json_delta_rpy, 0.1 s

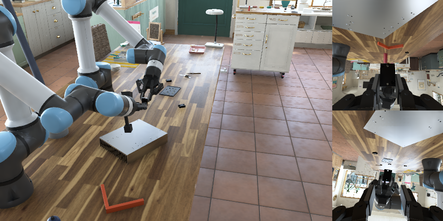R 441 -97 241, 0 88 -47, -99 -7 -13, 41. L 438 67 218, -1 -87 -49, 100 0 -2, 24. Camera 802 -1122 781, -20 87 -46, 97 22 0

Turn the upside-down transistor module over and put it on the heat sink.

{"right": {"position": {"x": -3.1, "y": 9.1, "z": -4.1}, "rotation": {"roll": 1.9, "pitch": 2.1, "yaw": -0.9}}, "left": {"position": {"x": -1.4, "y": -11.3, "z": 3.4}, "rotation": {"roll": -2.5, "pitch": -0.4, "yaw": -0.2}, "grip": 0.17}}
